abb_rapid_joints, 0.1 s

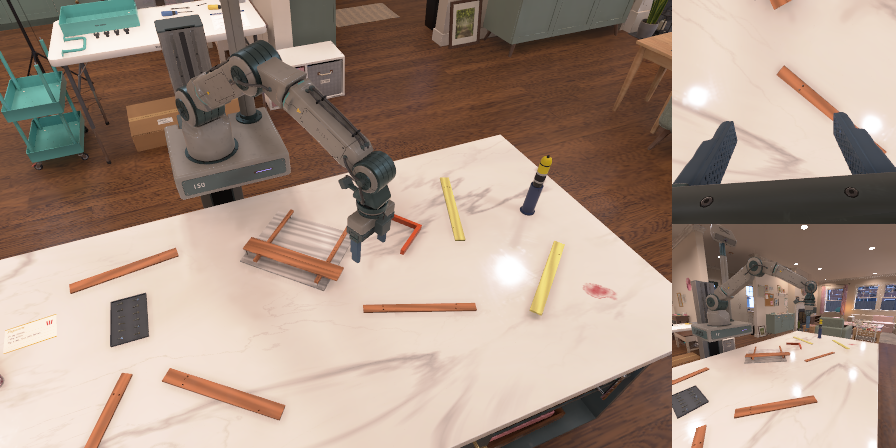R joints -22 51 7 65 -6 64 4, 647 277 251, 0 -1 -100, -42 91 0, 81. Torso joints 592. Base. Camera 1300 -45 1047, -67 24 -70, 36 93 -1
MoveAbsJ [-22.0,50.8,6.5,65.2,-5.9,64.4,4.1], vmax, fine, tool0;
g_MoveTo 80.6;
Set_torso [592.0];
Set_base [0.0,0.0,0.0];

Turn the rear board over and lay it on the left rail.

MoveAbsJ [-21.0,53.7,8.2,66.3,-7.9,60.7,-3.7], vmax, fine, tool0;
g_MoveTo 74.6;
Set_base [-0.1,0.0,0.0];
